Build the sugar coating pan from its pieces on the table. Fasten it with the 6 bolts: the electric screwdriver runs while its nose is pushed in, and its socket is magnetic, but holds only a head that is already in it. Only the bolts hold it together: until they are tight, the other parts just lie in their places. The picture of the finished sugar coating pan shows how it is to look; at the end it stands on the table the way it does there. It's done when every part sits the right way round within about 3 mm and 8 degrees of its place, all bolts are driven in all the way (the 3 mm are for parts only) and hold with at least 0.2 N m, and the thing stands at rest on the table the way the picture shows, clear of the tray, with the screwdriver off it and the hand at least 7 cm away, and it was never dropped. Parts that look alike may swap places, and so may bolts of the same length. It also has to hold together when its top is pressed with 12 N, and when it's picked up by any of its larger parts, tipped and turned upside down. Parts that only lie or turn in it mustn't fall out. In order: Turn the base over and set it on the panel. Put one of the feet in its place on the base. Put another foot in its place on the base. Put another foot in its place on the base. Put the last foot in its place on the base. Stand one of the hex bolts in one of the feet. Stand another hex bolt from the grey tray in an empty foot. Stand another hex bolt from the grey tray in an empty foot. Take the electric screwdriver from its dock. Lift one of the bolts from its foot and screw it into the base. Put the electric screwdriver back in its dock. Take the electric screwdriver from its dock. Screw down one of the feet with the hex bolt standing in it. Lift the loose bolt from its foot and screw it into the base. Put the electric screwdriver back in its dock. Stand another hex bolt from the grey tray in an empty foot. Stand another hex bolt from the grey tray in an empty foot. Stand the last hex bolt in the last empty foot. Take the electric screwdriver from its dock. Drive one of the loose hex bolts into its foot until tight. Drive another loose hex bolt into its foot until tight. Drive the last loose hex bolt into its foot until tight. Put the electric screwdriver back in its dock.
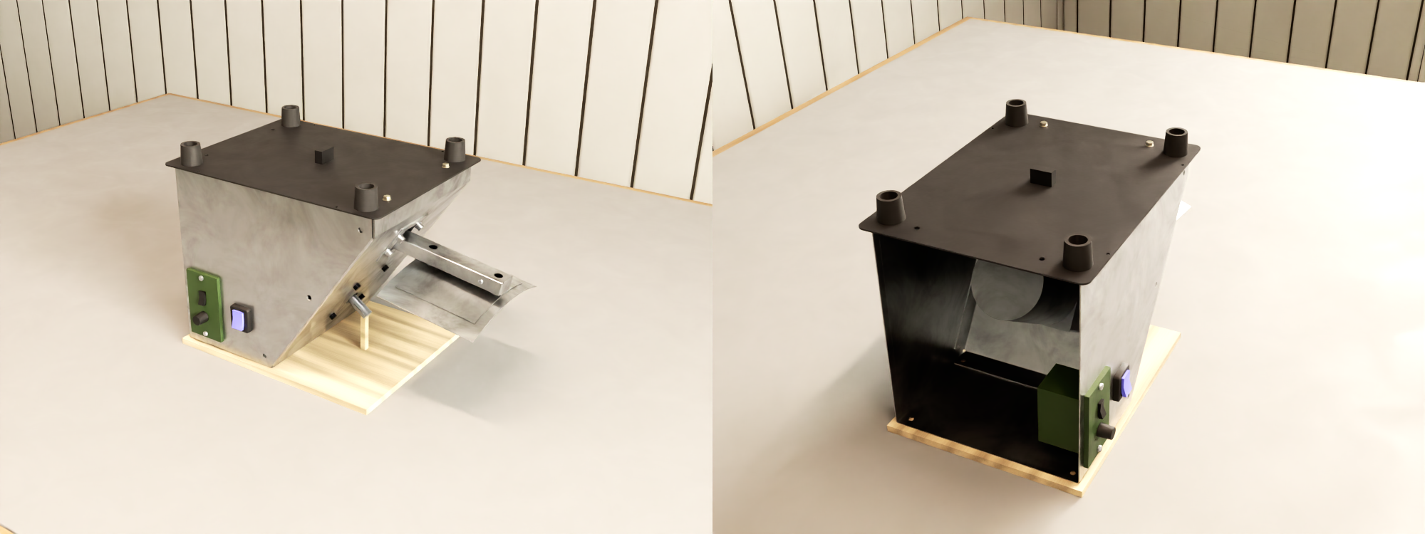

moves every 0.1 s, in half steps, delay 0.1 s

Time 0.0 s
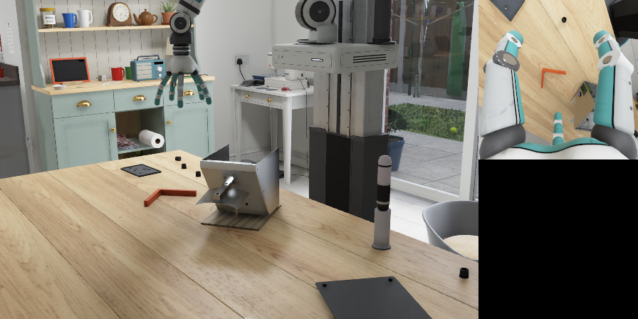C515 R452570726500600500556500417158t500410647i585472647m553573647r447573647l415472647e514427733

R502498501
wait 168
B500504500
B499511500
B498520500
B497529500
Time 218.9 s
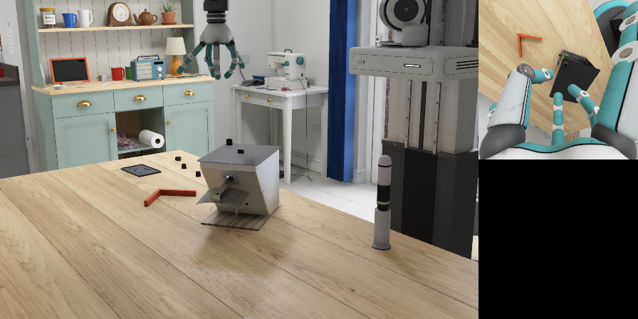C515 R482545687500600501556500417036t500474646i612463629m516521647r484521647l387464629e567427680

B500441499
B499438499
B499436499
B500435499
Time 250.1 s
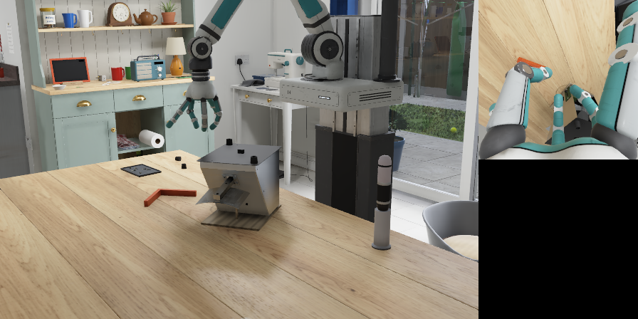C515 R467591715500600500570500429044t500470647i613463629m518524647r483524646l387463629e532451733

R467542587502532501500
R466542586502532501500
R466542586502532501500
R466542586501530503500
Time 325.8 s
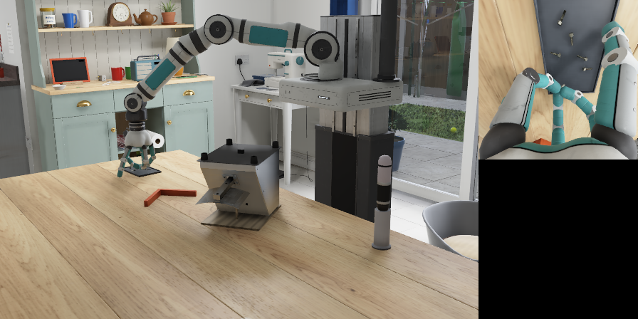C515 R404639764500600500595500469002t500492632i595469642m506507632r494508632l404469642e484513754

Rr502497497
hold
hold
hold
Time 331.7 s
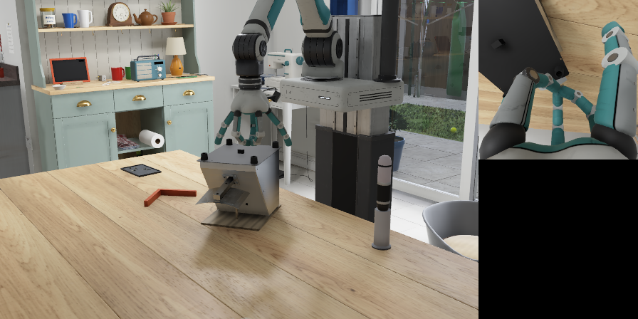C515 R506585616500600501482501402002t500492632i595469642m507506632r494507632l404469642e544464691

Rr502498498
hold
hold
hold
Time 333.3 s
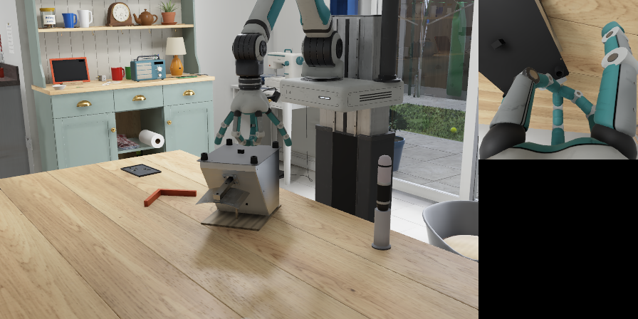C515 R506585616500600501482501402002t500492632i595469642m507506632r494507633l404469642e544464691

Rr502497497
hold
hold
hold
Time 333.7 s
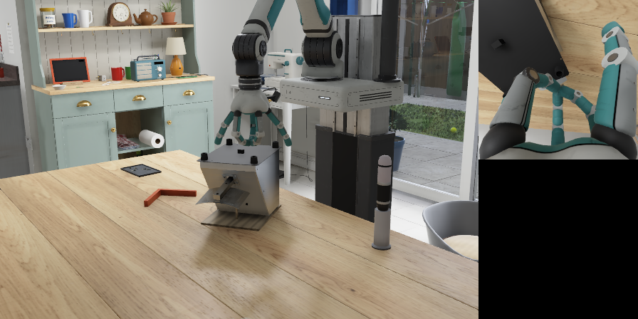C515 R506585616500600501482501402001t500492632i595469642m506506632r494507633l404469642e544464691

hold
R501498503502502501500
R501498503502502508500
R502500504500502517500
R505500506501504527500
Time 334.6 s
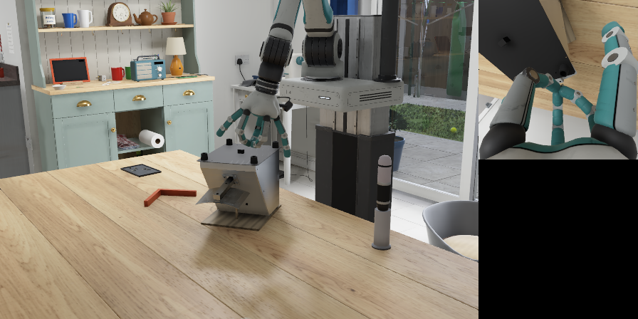C515 R506586617465594503477494403001t500492632i595469642m506506632r494507633l404469642e552462690

R507502505497506547500
R505504503497506547500
R505504503497506547500
R505504503497506547500
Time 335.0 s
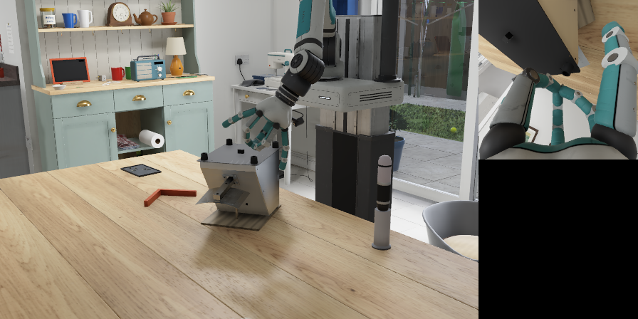C515 R506587617439579503476486404001t500492632i595469642m506506632r494507632l404469642e558464687

R505504503496504548500
R504504505495504547500
R504506505496504545500
R503508502496504541500
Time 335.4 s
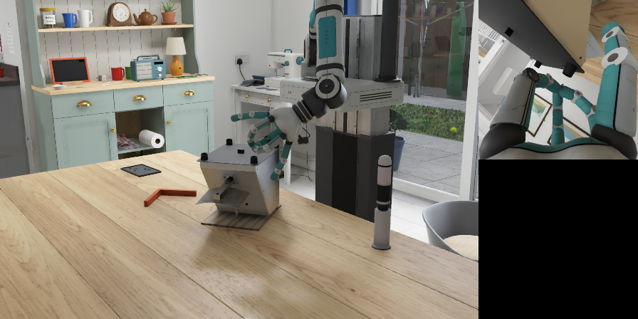C515 R506587617416554504480475405001t500492632i595469642m506506632r494507632l404469642e564471678

R502510504497502532500
R502510504498500518500
R501510506
R501506506
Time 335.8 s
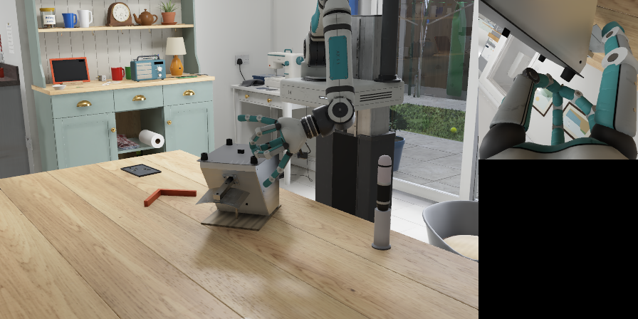C515 R507589617407537504484470406001t500492632i595469642m506506632r494507632l404469642e567481671

hold
hold
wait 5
Rr502496496
hold
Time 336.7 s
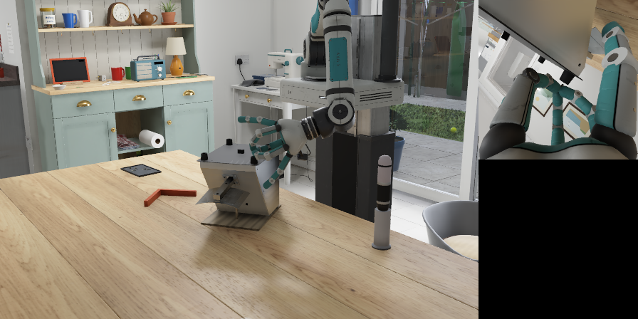C515 R507590617407537504484470406001t500492632i595469642m506506632r494507632l404469642e567481670

hold
Rm499500500
hold
hold
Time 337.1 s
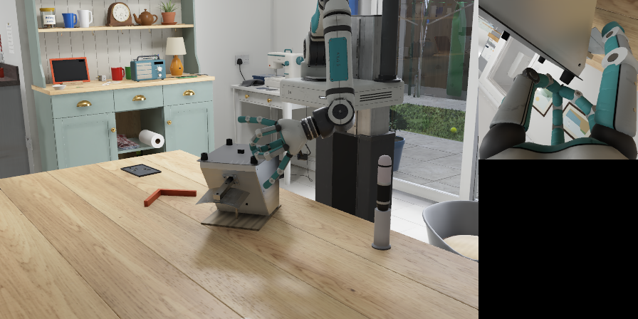C515 R507590617407537504484470406001t500492632i595469642m506506632r494507632l404469642e567481670

hold
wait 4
R501500503
R501504506
R501504506
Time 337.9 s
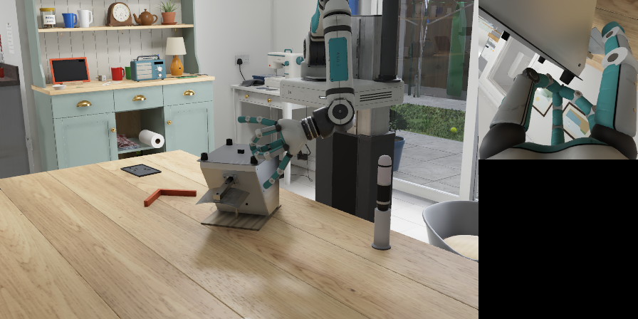C515 R507590617407537504484470406001t500492632i595469642m506506632r493507632l404469642e567481670

R501502503
R502500501
R503498502
hold
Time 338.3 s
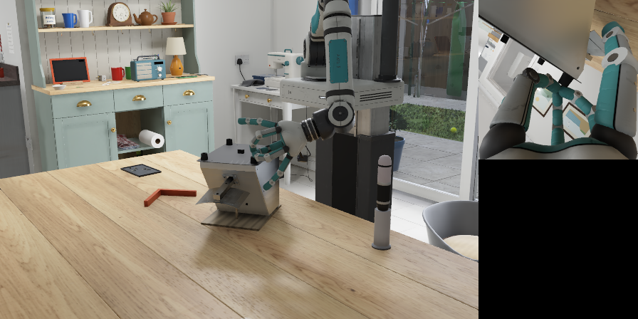C515 R507591618407537504484470406001t500492632i595469642m506506632r493507632l404469642e567482670

R502498504t500502499r502497497
R502498504t500501499r501499499
Rt500499500m500501500r500501500
hold
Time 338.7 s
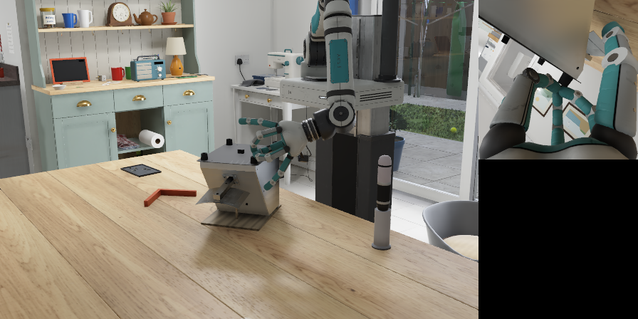C515 R507591618407537504484470406001t500492633i595469642m506506632r493507632l404469642e567481670

Rt500499500m501501500r499501500
Rt500497500i505498497m501502500r499502500l495498497
Ri510497493l489496493
Ri512496492r500501500l488496491
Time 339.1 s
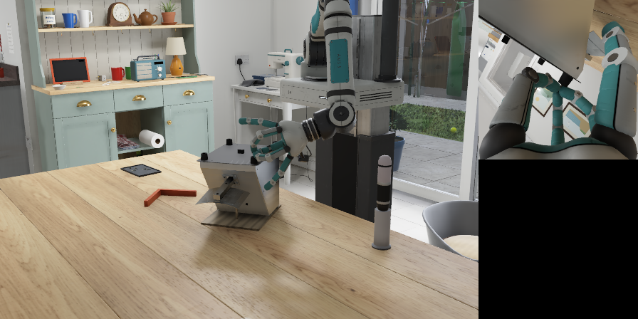C515 R507591618407537504484470406004t500490632i596469641m506507632r493508632l404469642e567481670

Ri511497492l490497492
Ri508498494m500501500l494498494
Ri506498495l494498494
hold
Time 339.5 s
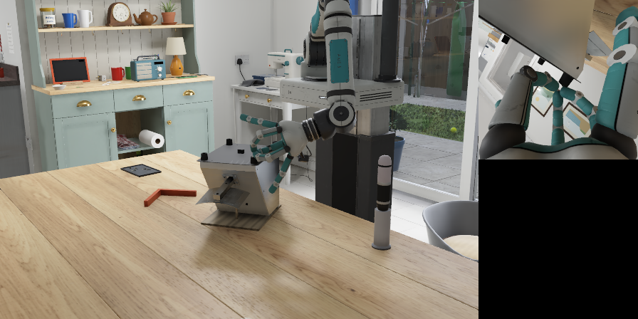C515 R507591618407537504484470406007t500488632i609465633m507508632r493509632l394466635e567481670

Rl494498495
hold
hold
Rl496499496
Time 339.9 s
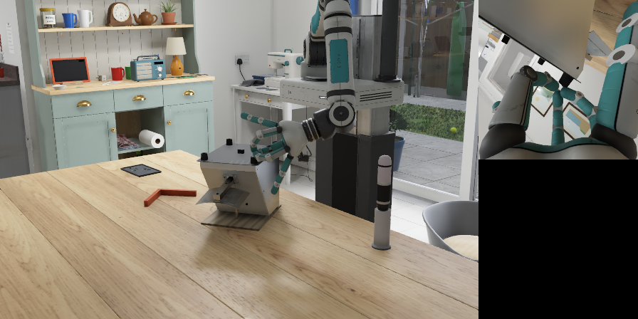C515 R507591618407537504484470406007t500488632i613463629m507509632r493509632l390464632e567481670

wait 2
Rt500499500m500501500r500501500l497499497
R499488502501500498500t500497500m502503500r499503500
R499478502501500496500t500497500
R499476502500498483500
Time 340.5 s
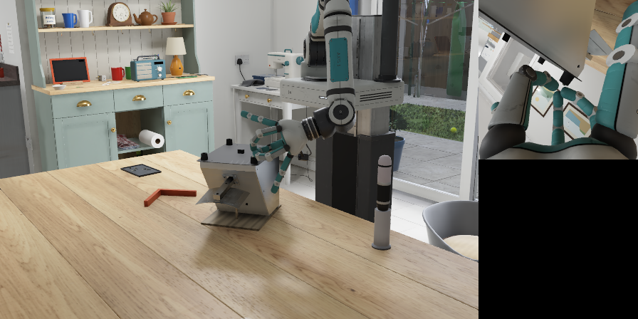C515 R507590617408538504484471406010t500487632i613463629m508510632r492510632l389464631e567481670

R497482501501498470500m501501501r499501500l498499498
R496486502504498459500
R495488504504496455500
R494488501503496453500
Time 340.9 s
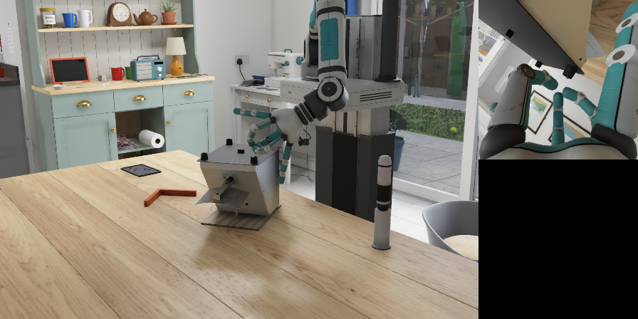C515 R507587617422562503479478405013t500485632i613463629m509512633r491512632l387463629e563469680

R496490499503496453500
R497490501503494453500
R496490502503494453500l501500500
R493490503500494454500
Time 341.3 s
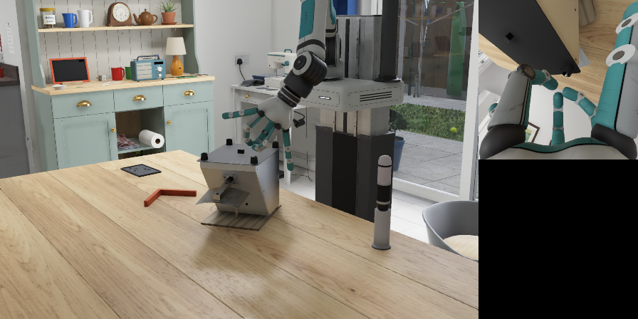C515 R507586617444582503477487404014t500485632i613463629m509512633r491512632l387463629e558464686

R492490502500494454500
R492492502500494454500l497499497
R493492500500494454500l496499496
R489492498500494454500l496499496
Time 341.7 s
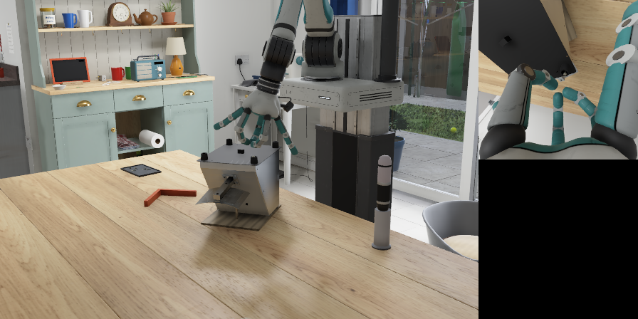C515 R506585617474597501477495403014t500485632i613463629m509512633r491512632l390464632e551461691

R486492493500494457500l496499496
R471500475499494470500
R455510452l496499496
R454512450
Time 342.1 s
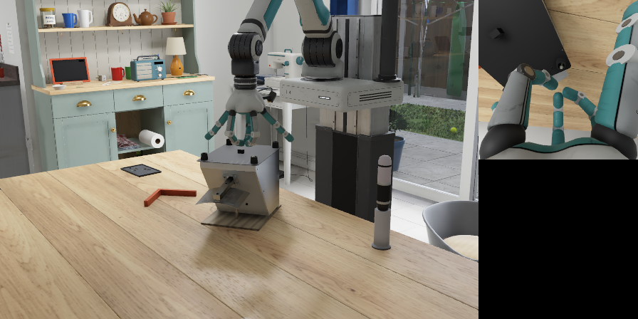C515 R501585612500600500481500402014t500485632i613463629m509512633r491512632l390464631e542466690

R466510465
R480504484
R492500494
R498498499
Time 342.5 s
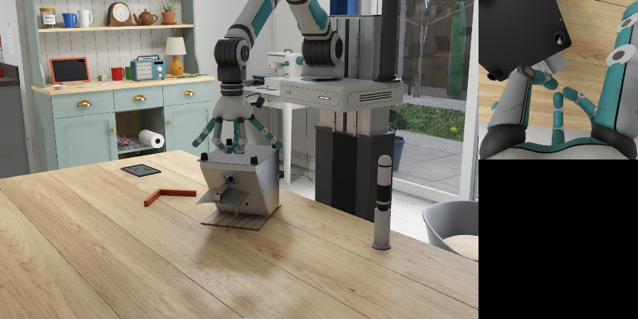C515 R495587605500600501481501402014t500485632i613463629m509512633r491512632l389464631e537474684

R500498500
R499498502
hold
hold
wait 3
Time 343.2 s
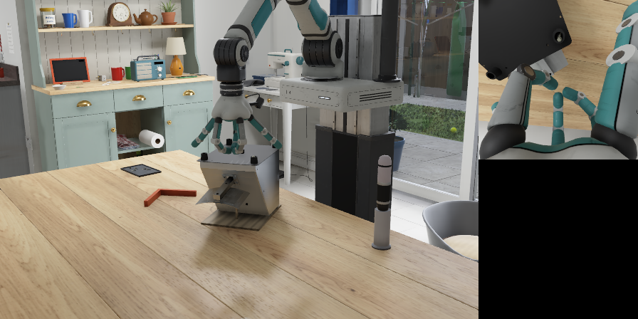C515 R494587605500600500481500402014t500485632i613463629m509512633r491512632l389464631e537475683

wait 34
Rt500499500m500501500r500501500
R495488514500502500500r499501500
R487474530500506500500t500499500
R471474553500512500500
R459486574500518500500
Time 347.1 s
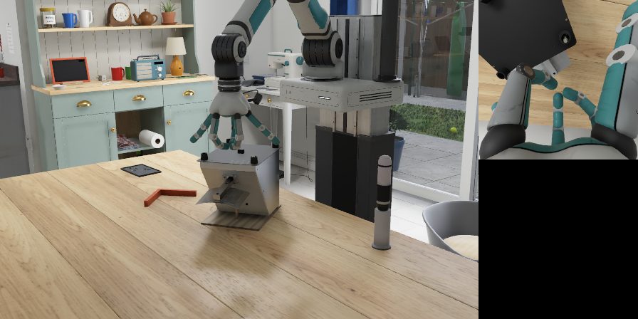C515 R492584608500600500478500402015t500484633i613463629m509513633r491513632l389464631e537472685

R453496587500526500500
R451498590500530500500
R451498590500532500500
R451498590500532500500
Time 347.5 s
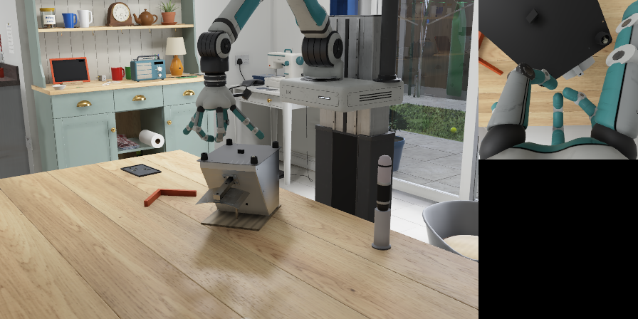C515 R482583627500600500459500409016t500484633i613463629m509513633r490513632l389464631e534466694

R451498590500536500500
R451496590500538500500
R452498591500540500500
R451500593502542501500
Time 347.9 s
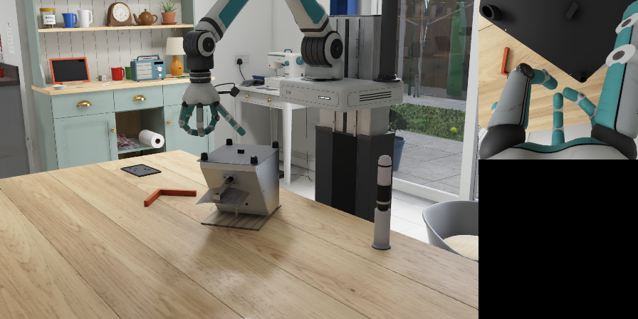C515 R471583645500600500436500423016t500484633i613463629m509513633r490513632l389464631e531462704

R451500593502542501500
R452502591500544500500
R452508591500546500500
R451514590502546501500
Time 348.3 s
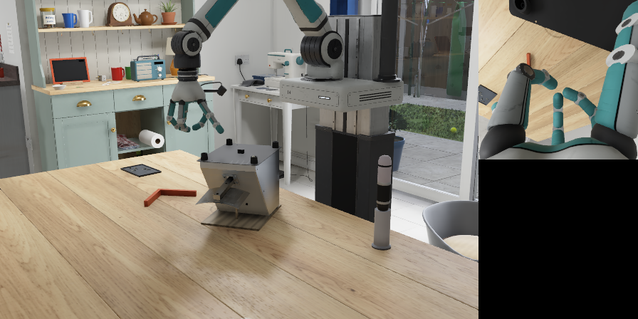C515 R461584665500600500414500448016t500484633i613463629m509513633r490513632l389464631e527460712

R451518590502548501500
R452522588500548500500
R455526588500548500500
R454530585500548500500
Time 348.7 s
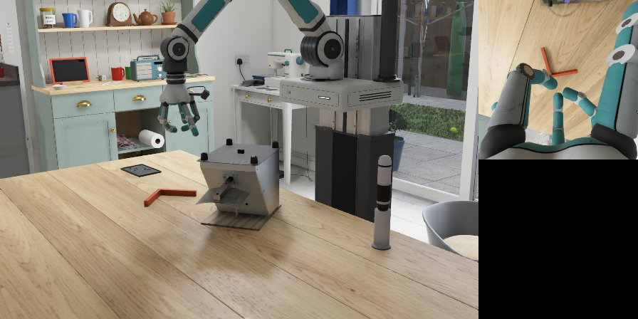C515 R449590686500600500401500486016t500484633i613463629m509513633r490513632l389464631e519462720

R455534583502548501500
R455540581502550501500
R455540581501550503500
R455538583499548502500
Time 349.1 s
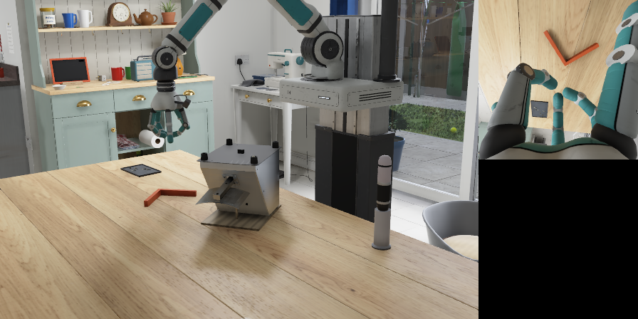C515 R440597701500600500402500519016t500484633i613463629m509513633r490513632l389464631e513465724

R455536583500548500500
R458538580502548501500
R460538579502546501500
R461540582500544500500
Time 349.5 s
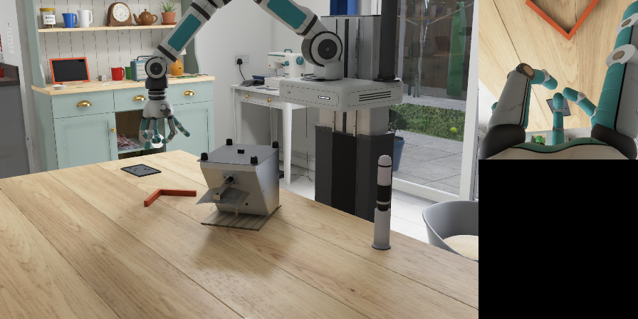C515 R430606719500600500415500553016t500484633i613463629m509513633r490513632l389464631e504472731

R458540583500544500500
R455540583501544503500
R456538582501542503500
R459536581502540501500
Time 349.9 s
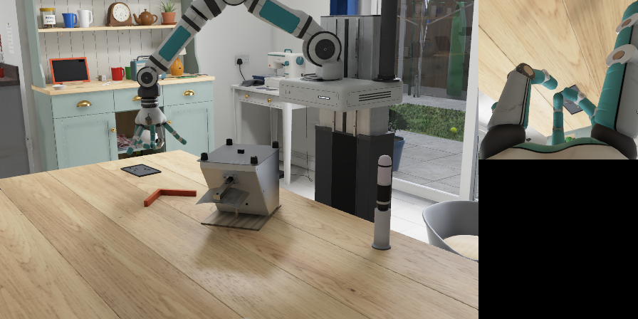C515 R419616739500600500440500580016t500484633i613463629m509513633r490513632l389464631e494484742

R459538581502536501500
R458540580502536501500
R458540580502534501500
R456538579501530503500
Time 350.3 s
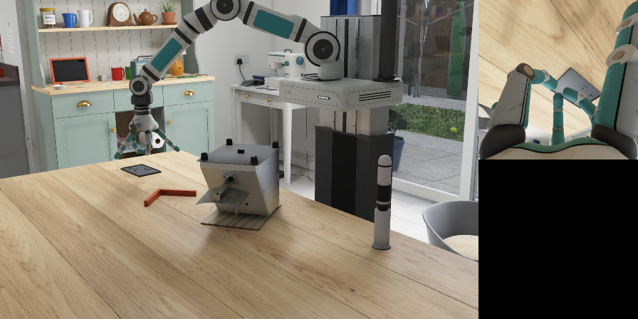C515 R411624754501600500462500592016t500484633i613463629m509513633r490513632l389464631e489494748

R456538579499528502500
R455538576500526500500
R466536561502518501500
R479532539501510503500
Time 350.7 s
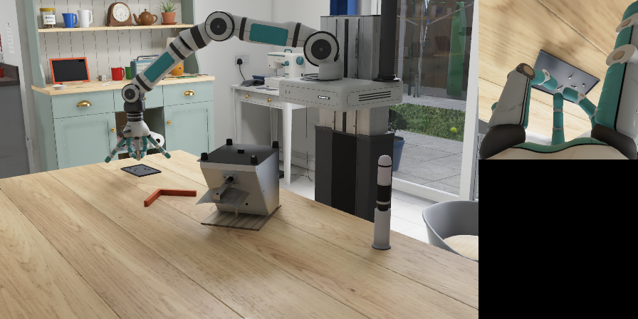C515 R401632771501600500481500598016t500484633i613463629m509513633r490513632l389464631e484511757

R490520518501506503500
R497510508
R499502504
hold
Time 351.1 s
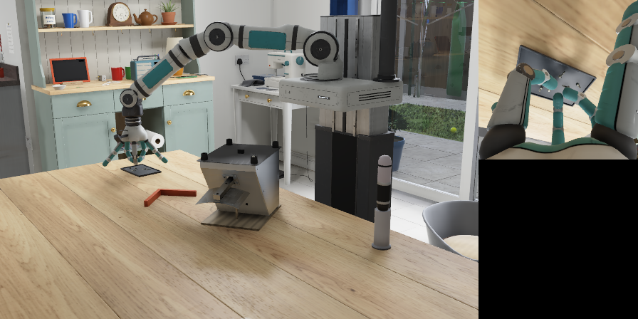C515 R398637775500600500485500599016t500484633i613463629m509513633r490513632l389464631e483519760

hold
hold
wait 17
R499504497
R495518494
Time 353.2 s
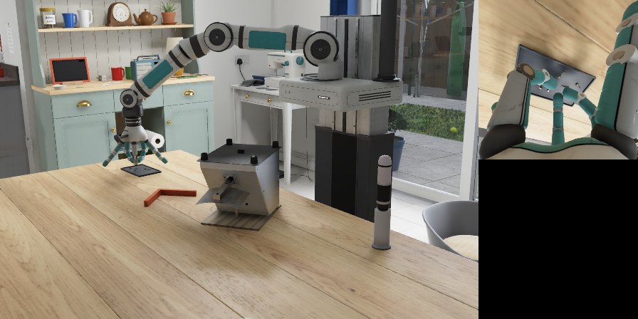C515 R398637775500600500485500599016t500484633i613463629m509513633r490513632l389464631e483520760

R496524492
R496520495
R499514497
R501512498
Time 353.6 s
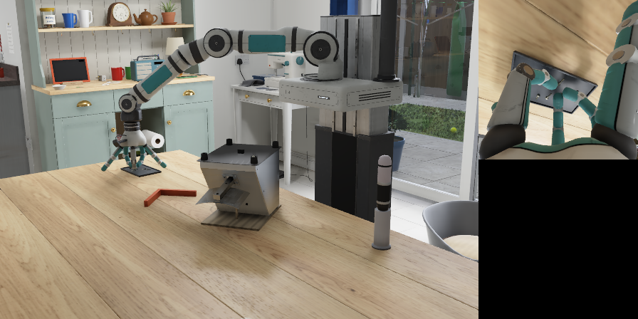C515 R397641774500600500485500599016t500484633i613463629m509513633r490513632l389464631e483525759

R500508500
R501506498
R503506499
hold
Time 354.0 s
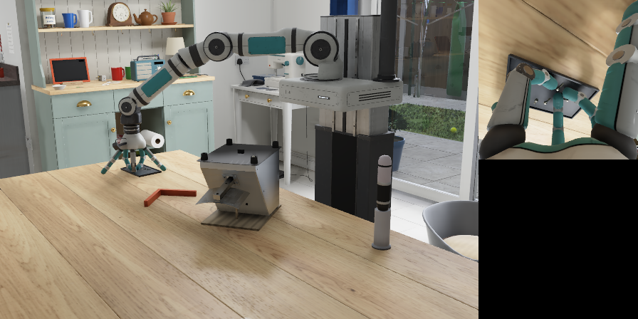C515 R397644774500600500485500599015t500484632i613463629m509513633r490513632l389464631e483528759

hold
Rm501501500
hold
Rt500499501m501501501
Rr500501501
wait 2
Rm501500501
hold
Rt500501501m500499501r501499501l498499498
Rt500504500m498496500r503497500
Rt500505500m497496500r503496500
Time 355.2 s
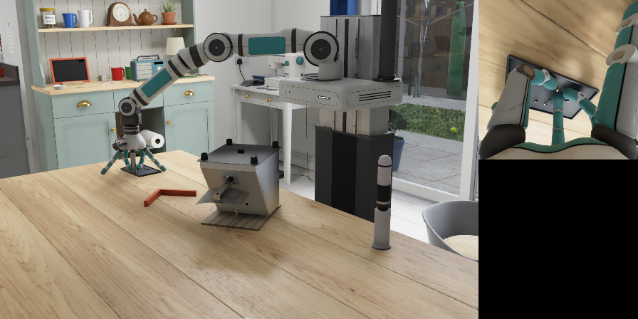C515 R397644774500600500485500599015t500485633i613463629m509512633r491512633l390464632e483528759

Rt500505500m497496500r503496500
Rt500505500m497496500r503496500
Rt500504500m497496500r503496500
Rm496496500r503496500
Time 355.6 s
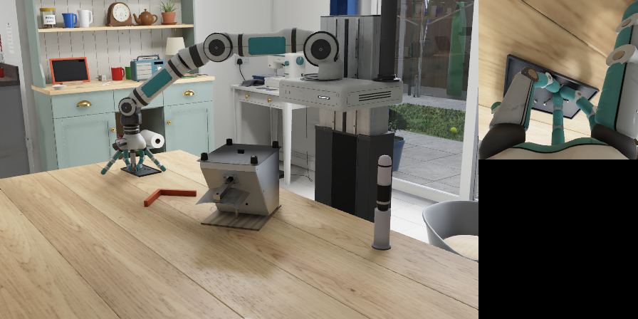C515 R397644774500600500485500599004t500491632i613463629m507507633r493508633l389464631e483528759

Rt500501499m499500499r501499499
Rt500503497i498501502m498500497r502498497l501500500
R504502498i495502505l503501503
Rt500502498i493502506l504502504
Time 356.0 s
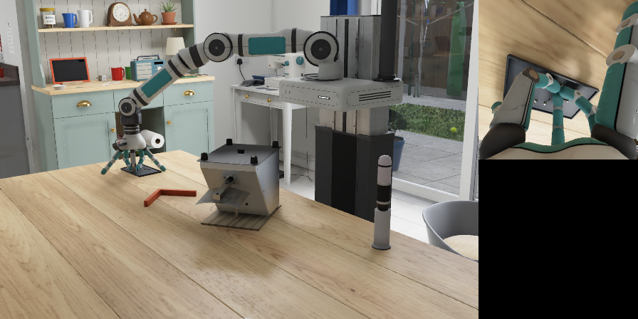C515 R397644774500600500485500599002t500492632i612464630m506506632r494508632l391464632e483528759

Ri494502505m498499499l504501503
R503496499i495501504l504501503
R503490499i495502504l504501503
R500484500i495502504
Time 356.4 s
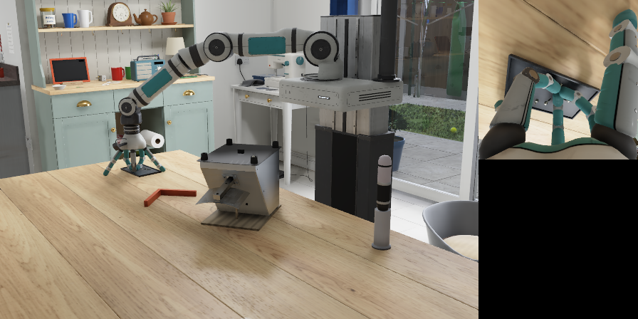C515 R397644774500600500484500599001t500492632i605466636m505507632r494508632l394466635e483528759

R500480500i497501502l503500502
R503480499
R503478499i499500500
R503482499i498501501m499499499
